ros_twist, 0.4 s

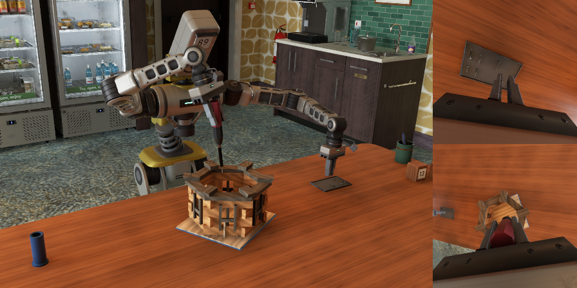R 509 -129 403, 27 23 -93, 33 -93 -14, 30. L 434 463 66, 0 -6 -100, 14 -99 6, 12. Base. Camera 1688 -857 827, -80 49 -34, 52 85 1

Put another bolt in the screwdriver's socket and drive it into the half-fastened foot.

right_twist: {linear: {x: 0.025, y: -0.094, z: -0.028}, angular: {x: -0.29, y: 0.00, z: -0.13}}
right_gripper: {position: 0.000}
left_twist: {linear: {x: 0.000, y: 0.038, z: -0.063}, angular: {x: 0.12, y: -0.03, z: -0.30}}
left_gripper: {position: 0.012}
cmd_vel: {linear: {x: 0.000, y: 0.000}, angular: {z: 0.000}}
